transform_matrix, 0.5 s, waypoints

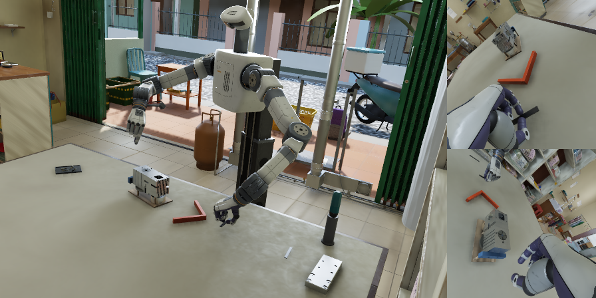R 569 23 203, 24 6 -97, 29 95 13, 10, tips 15 29 125, 15 65 126, 7 43 74, -10 40 66, -22 39 60. L 406 547 33, -2 -1 -100, -53 85 0, 0, tips 18 -37 106, 19 -58 108, 7 -45 64, -10 -43 56, -22 -41 52. Base. Camera 1108 1595 778, -50 -80 -34, -86 51 9
right matrix: -0.929 0.286 0.237 0.569 0.308 0.949 0.062 0.023 -0.207 0.131 -0.970 0.203; gripper: 0.010; thumb: 0.015 0.029 0.125; index: 0.015 0.065 0.126; middle: 0.007 0.043 0.074; ring: -0.010 0.040 0.066; little: -0.022 0.039 0.060
left matrix: -0.849 -0.529 -0.021 0.406 -0.528 0.849 -0.015 0.547 0.025 -0.001 -1.000 0.033; gripper: 0.000; thumb: 0.018 -0.037 0.106; index: 0.019 -0.058 0.108; middle: 0.007 -0.045 0.064; ring: -0.010 -0.043 0.056; little: -0.022 -0.041 0.052
base: 0.000 0.000 0.000

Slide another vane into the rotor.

right matrix: -0.880 0.409 0.243 0.548 0.452 0.877 0.164 0.065 -0.146 0.254 -0.956 0.248; gripper: 0.009; thumb: 0.015 0.030 0.125; index: 0.015 0.064 0.125
left matrix: -0.815 -0.561 -0.143 0.416 -0.547 0.827 -0.127 0.520 0.190 -0.026 -0.981 0.135; gripper: 0.001; thumb: 0.018 -0.041 0.104; index: 0.019 -0.054 0.106; ring: -0.011 -0.042 0.057; little: -0.021 -0.041 0.052
